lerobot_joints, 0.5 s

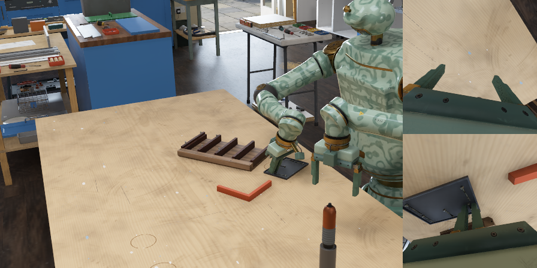R joints 81 12 -87 100 114 -145 -152, 466 -62 778, 16 -34 -93, 91 42 0, 10. L joints 97 67 -78 114 130 -118 -63, 471 330 902, 0 0 -100, -50 86 0, 110. Torso joints 216. Base. Camera 1198 1436 1598, -28 -88 -38, -94 32 -6
{"right_j1.pos": 80.6, "right_j2.pos": 12.0, "right_j3.pos": -87.1, "right_j4.pos": 100.1, "right_j5.pos": 114.5, "right_j6.pos": -145.0, "right_j7.pos": -151.7, "right_grip.pos": 9, "left_j1.pos": 96.8, "left_j2.pos": 66.9, "left_j3.pos": -78.4, "left_j4.pos": 114.0, "left_j5.pos": 129.5, "left_j6.pos": -118.3, "left_j7.pos": -62.9, "left_grip.pos": 100, "t1.pos": 216.1, "forward.pos": 0.0, "left.pos": 0.0, "turn_left.pos": 0.0}

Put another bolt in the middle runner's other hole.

{"right_j1.pos": 80.3, "right_j2.pos": 12.1, "right_j3.pos": -87.0, "right_j4.pos": 100.0, "right_j5.pos": 114.0, "right_j6.pos": -144.9, "right_j7.pos": -151.8, "right_grip.pos": 0, "left_j1.pos": 96.9, "left_j2.pos": 66.9, "left_j3.pos": -78.4, "left_j4.pos": 113.9, "left_j5.pos": 129.6, "left_j6.pos": -118.3, "left_j7.pos": -63.0, "left_grip.pos": 100, "t1.pos": 215.9, "forward.pos": 0.0, "left.pos": -0.2, "turn_left.pos": 0.0}
